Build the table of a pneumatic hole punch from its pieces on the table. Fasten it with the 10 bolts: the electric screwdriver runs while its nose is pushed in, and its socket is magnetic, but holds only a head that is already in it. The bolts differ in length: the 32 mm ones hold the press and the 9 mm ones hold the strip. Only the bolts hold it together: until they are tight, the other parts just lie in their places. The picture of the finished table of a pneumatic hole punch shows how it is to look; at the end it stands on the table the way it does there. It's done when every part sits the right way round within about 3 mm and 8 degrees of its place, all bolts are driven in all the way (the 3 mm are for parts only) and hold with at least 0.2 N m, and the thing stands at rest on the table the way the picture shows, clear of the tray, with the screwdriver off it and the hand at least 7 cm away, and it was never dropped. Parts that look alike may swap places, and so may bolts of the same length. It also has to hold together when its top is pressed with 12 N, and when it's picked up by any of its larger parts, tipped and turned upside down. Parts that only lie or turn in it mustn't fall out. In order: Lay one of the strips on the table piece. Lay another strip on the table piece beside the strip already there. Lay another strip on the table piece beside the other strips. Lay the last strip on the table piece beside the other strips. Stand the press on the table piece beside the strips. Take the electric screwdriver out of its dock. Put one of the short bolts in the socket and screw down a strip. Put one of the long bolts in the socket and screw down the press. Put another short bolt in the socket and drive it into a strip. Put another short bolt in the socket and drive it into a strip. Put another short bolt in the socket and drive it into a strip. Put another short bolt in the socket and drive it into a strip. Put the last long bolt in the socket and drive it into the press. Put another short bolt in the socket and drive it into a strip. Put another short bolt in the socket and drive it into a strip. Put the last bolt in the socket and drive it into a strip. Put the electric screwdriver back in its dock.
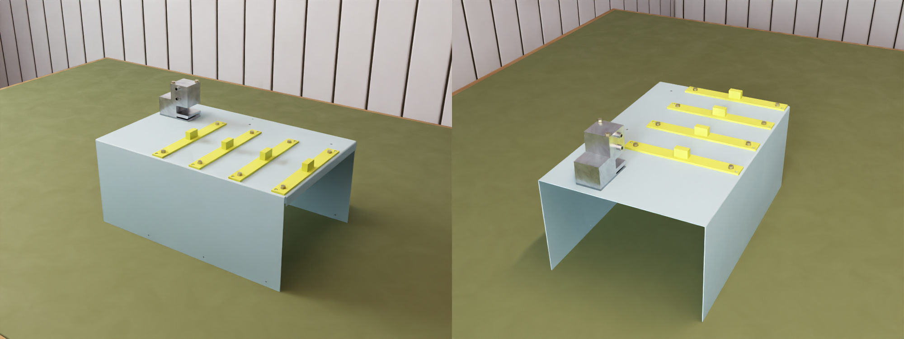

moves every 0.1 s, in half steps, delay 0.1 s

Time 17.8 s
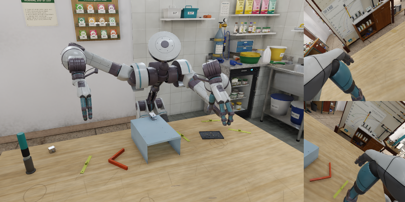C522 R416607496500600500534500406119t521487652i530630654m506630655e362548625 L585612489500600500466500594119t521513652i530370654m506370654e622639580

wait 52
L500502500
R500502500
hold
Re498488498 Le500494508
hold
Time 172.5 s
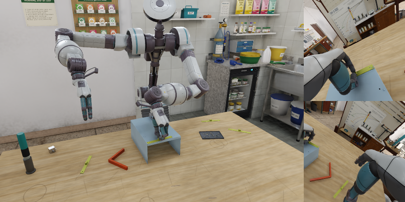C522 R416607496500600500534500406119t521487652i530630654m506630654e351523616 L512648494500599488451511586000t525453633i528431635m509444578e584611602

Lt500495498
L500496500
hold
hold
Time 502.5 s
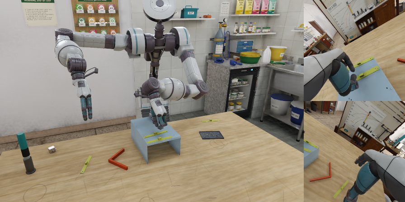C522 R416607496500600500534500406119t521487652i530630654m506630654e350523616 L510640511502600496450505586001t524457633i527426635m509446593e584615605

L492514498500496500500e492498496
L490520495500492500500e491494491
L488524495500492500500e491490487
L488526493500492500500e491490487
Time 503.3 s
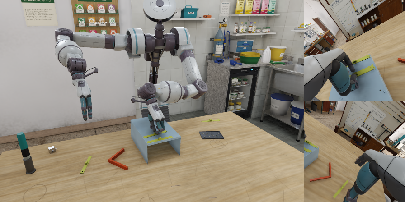C522 R416607496500600500534500406119t521487652i530630654m506630654e351523616 L507648509503600496443505582000t524457633i527426635m509445593e582613602

L498504500t500502501i500499501m499500502
L500502500t500503502
L500504502t500504502i499497502m500499503
Lt500501501i500499501
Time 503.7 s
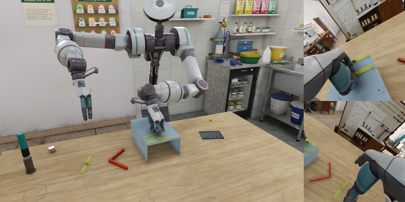C522 R416607496500600500534500406119t521487652i530630654m506630654e351523616 L507649509502600496443504582000t524455633i527428635m508446592e583611601

Le502494496
hold
hold
hold
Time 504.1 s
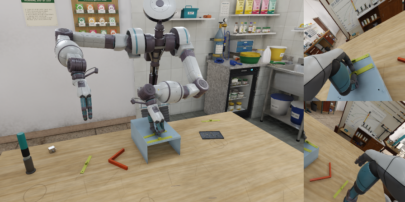C522 R416607496500600500534500406119t521487652i530630654m506630654e350523616 L507649509503600496443505582000t524456634i527427636m509445593e583610601

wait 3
L500502500
hold
Lt500497500i500503500
L500502500t500494500i500506500
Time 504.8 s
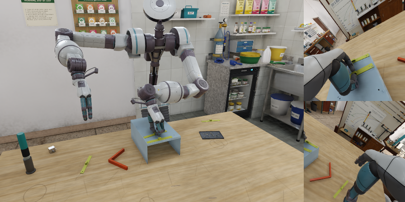C522 R416607496500600500534500406119t521487652i530630654m506630654e350523616 L507650509502600496443504582000t524456634i527427636m509445593e583610601

Li500503500
Lt500499499i500502498m500500499
Lt501498498i501504497m500500497
L500502500t501498497m500501496
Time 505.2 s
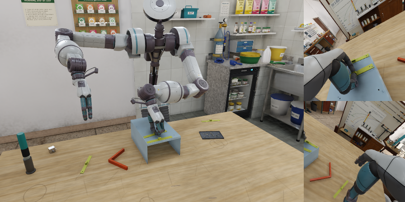C522 R416607496500600500534500406119t521487652i530630654m506630654e350523616 L507650509502600496443505582000t524453634i527429636m509445593e583610601

Lt501495498i501505498m500500496
L500500500i501505498m500500496
Lt501494498i501505498m500500496
Li501506497m500500496
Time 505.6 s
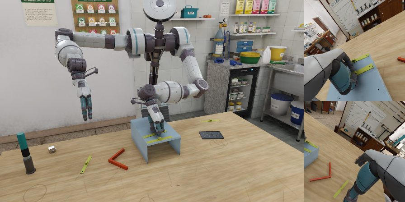C522 R416607496500600500534500406119t521487652i530630654m506630654e351523616 L507650509502600496443504582000t524454633i527430635m509446588e583610601

Lt501493497m500500496
Li501507497m500500496
Lm500500496
Lm500499497e432586560
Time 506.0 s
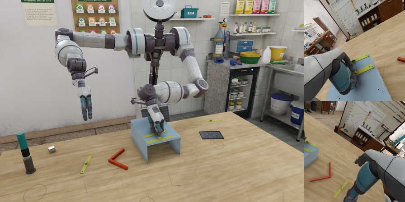C522 R416607496500600500534500406119t521487652i530630654m506630655e350523616 L507650509502600496443504582000t524453633i527430635m509446582e583610601

hold
Lm500499499
hold
Le508490493
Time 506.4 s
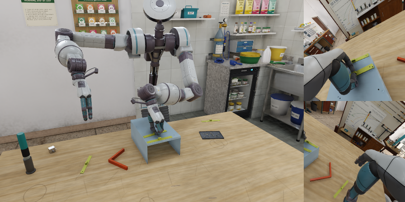C522 R416606496500600500534500406119t521487652i530630654m506630654e350523616 L506649509502600497443504582000t524453633i527430635m509444579e574621609

L502500498e515484489
L502496498e517482485
L500494500e515482487
Le513482487
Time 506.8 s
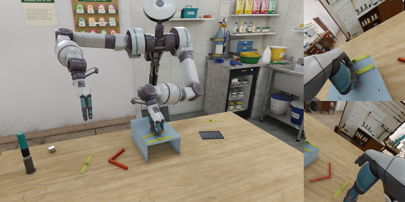C522 R416607496500600500534500406119t521487652i530630654m506630654e351523616 L507650509503600496443505582000t524453633i527430635m509444579e577619607

hold
L500500500
hold
hold
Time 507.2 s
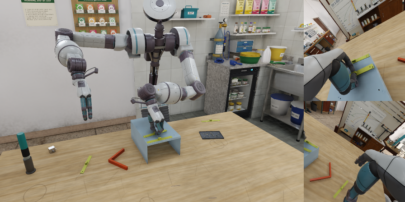C522 R416607496500600500534500406119t521487652i530630654m506630655e350523616 L507649509503600496443505582000t524453633i527430635m509444579e578617605

hold
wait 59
Li502507496
hold
hold
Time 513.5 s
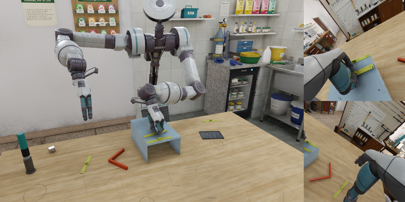C522 R416607496500600500534500406119t521487652i530630654m506630654e350523616 L507649509502600496443504582000t524453633i527430635m509444579e578617605

hold
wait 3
Li500507496
hold
hold
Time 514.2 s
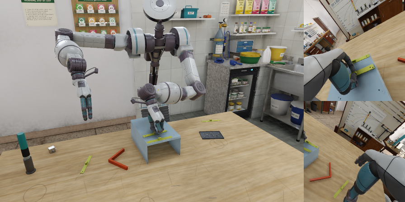C522 R416607496500600500534500406119t521487652i530630654m506630654e350523616 L507649509502600496443504582000t524453633i528430635m509444579e578617605

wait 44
Lt501492496
hold
hold
hold
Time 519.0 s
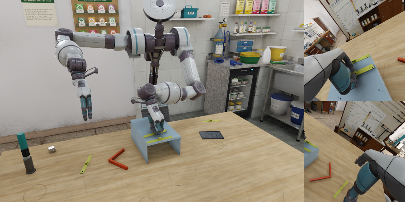C522 R416607496500600500534500406119t521487652i530630654m506630654e350523616 L507649509502600496443504582000t524453633i527430635m509444579e578617605

Le504494494
Le511488491
Le515482487
L500500498500502500500e517482489
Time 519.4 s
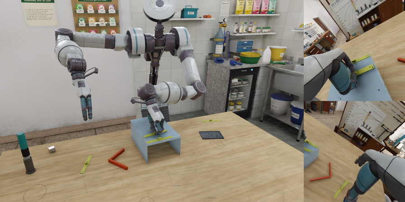C522 R416607496500600500534500406119t521487652i530630654m506630654e351523616 L507649509503600496443505582000t524453633i527430635m509444579e579615604

L500500498498506500500
L500498498498508500500
L498500500498510500500
L498500500498510500500
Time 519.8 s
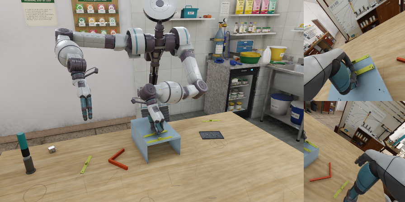C522 R416607496500600500534500406119t521487652i530630654m506630654e351523616 L507649509503600495447506584000t524453633i527430635m509444579e582613603

L500502500498508500500e516496501
L502502500498506500500
hold
L500502500
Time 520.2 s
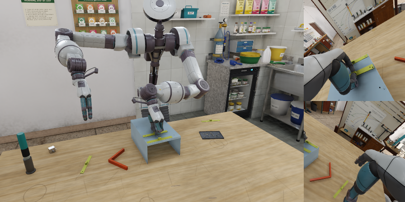C522 R416607496500600500534500406119t521487652i530630654m506630654e351523616 L507649508503600493451507587000t524453633i527430635m509444579e585613603

hold
hold
L500500500500502500500t502493497
hold
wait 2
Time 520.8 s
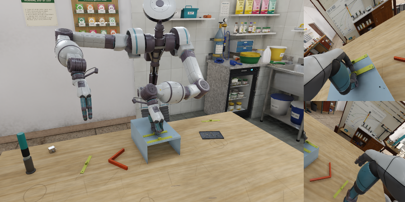C522 R416607496500600500534500406119t521487652i530630654m506630654e351523616 L507649508503600493452507587000t524453633i527430635m509444579e585613603

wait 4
L500502500
hold
hold
hold
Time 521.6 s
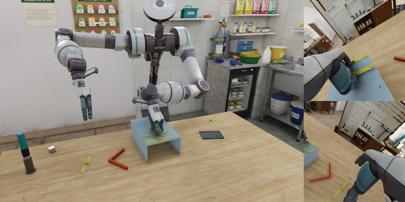C522 R416607496500600500534500406119t521487652i530630654m506630654e351523616 L507650508503600493452507588000t524453633i527430635m509444579e585613603

hold
hold
Le477532521
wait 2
L502500498
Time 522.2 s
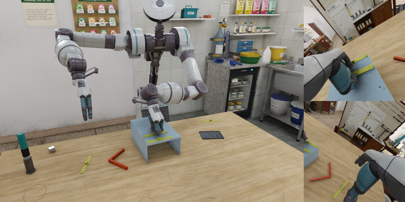C522 R416607496500600500534500406119t521487652i530630654m506630655e351523616 L507650509502600494452506588000t524453633i527430635m509444579e582617606

hold
L502502500
L502500502
L500500504
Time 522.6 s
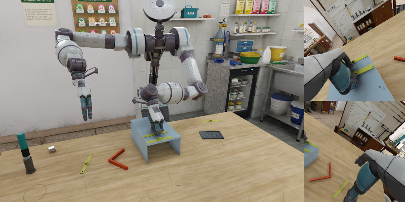C522 R416607496500600500534500406119t521487652i530630654m506630654e351523616 L507650508503600493452507588000t524453633i527430635m509444579e583617606

L500500504
L500502500
hold
L500502496
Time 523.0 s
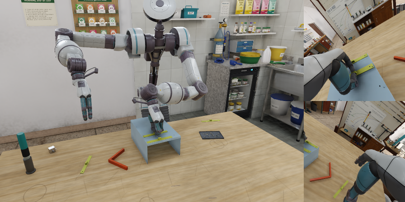C522 R416607496500600500534500406119t521487652i530630654m506630654e351523616 L507650509503600493452507587000t524453633i527430635m509444579e583617606

L500502496
hold
L498500500
L498500502
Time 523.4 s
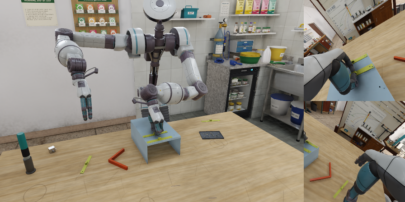C522 R416607496500600500534500406119t521487652i530630654m506630654e351523616 L507650508503600493452507588000t524453633i527430635m509444579e583617606

hold
hold
L500500498
L500502496
hold
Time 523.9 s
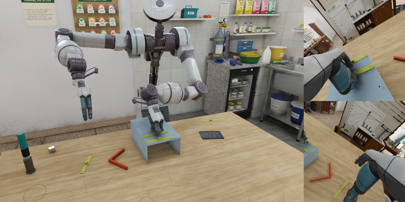C522 R416607496500600500534500406119t521487652i530630654m506630654e351523616 L507650508503600493452507588000t524453633i527430635m509444579e582617606

Li501507497
L500502500
L500502502
L500502504
L500502502
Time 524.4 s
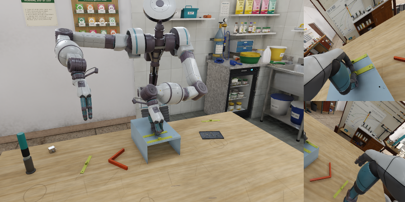C522 R416607496500600500534500406119t521487652i530630654m506630654e351523616 L507650508503600493452507587000t524453633i527430635m509444579e582617606

L502502500
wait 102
Lt501492496
hold
hold
hold
hold
hold
hold
hold
hold
hold
hold
hold
hold
hold
hold
hold
hold
hold
hold
hold
hold
hold
hold
hold
hold
hold
hold
hold
hold
hold
hold
hold
hold
hold
hold
hold
hold
hold
hold
hold
hold
hold
hold
hold
hold
hold
hold
hold
hold
hold
hold
hold
hold
hold
hold
hold
hold
hold
hold
hold
hold
hold
hold
hold
hold
hold
hold
hold
hold
hold
hold
hold
hold
hold
hold
hold
hold
hold
hold
hold
hold
hold
hold
hold
hold
hold
hold
hold
hold
hold
hold
hold
hold
hold
Ri499500500m500498500
Ri497500500m500476498
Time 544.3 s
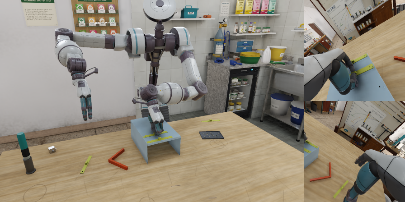C522 R416607496500600500534500406119t521487652i530630654m506630654e351523616 L507650508503600493452507588000t524453633i527430635m509444579e582617606

Ri494500500m500446482
Ri493500499m502435454
Rm503455450
Rm502482466
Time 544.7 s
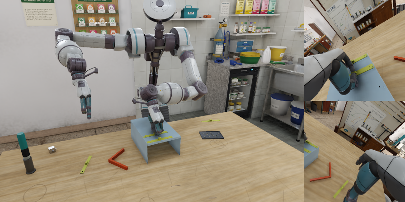C522 R416607496500600500534500406089t521486652i523627654m507564620e351523616 L507650508503600493452507588000t524453633i527430635m509444579e582617606

hold
Rm500498492
Rm500499494
hold
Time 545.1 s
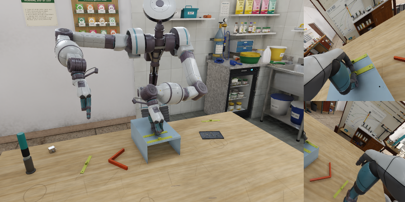C522 R416607496500600500534500406083t521486652i522626654m508554596e351523616 L507650508503600493452507588000t524453633i527430635m509444579e582617606

hold
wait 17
Rt500502501i500502500 Lt500496498i501505498
Lt500499500i500501500
R500502498500496500500 Lt500501500i500499500
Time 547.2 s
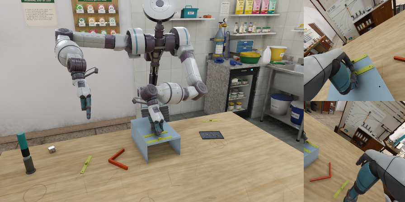C522 R416607496500600500534500406082t522488652i522627654m508554593e351523616 L507650508503600493452507588000t524454633i527430635m509444579e582617606

R500506498500492500500 L500502498
R498510498500486500500t500504501i500493501 L500502498t500501500i500499500
R498516498500478500500t500507501i500489501 L500500500t500501500i500498500
R496522498500468500500t500510501i500488501 Lt500502500
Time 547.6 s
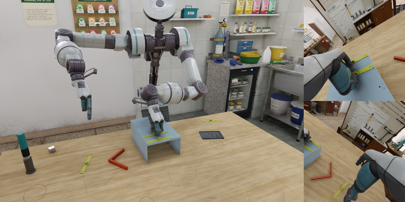C522 R416608496500600500541500409078t522490653i522622654m508554593e351524616 L507650508503600493452507588000t524455633i527429635m509444579e582617606

R496528498500462500500t500510500i500490500 L500498500i499498500
R494530498500462500500i500490500 L500492500t500502500
R496532496500466498500i500490497 L498484500t500501500i500499500m500501502
R496532496500476500500t500502498i500490491 L500474500m500501507
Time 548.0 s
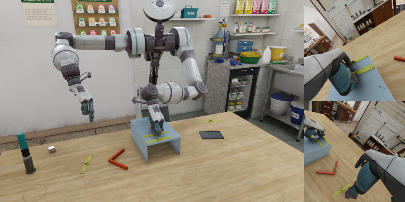C522 R415613496500600500562500422058t522502654i522607654m508554593e351529614 L507649508503600493452507587001t524457633i527426635m509444579e582617606

R496532496500492500500t499506500i501490487 L504464500m500502509
R496532498500510500500t499509500i502491485 L514454505500502500500m500501509e519484491
R498532498500526500500t500509498i502491490 L529448514500504500500m500500506
R498534500500538502500t502510491i502491495 L547446523500506500500m500499504
